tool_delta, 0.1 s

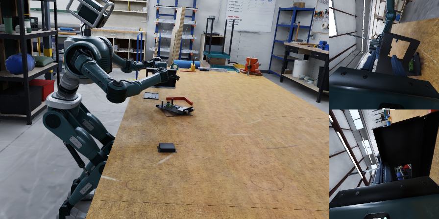R 2 289 1705, -1 0 100, 0 100 0, 1. L -31 303 1768, 1 0 -100, 0 100 0, 43. Base. Camera 511, 2 30 95, 100 -6 0

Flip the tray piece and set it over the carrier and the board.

R501499501500500500499 L501500511500500500500 B500500500
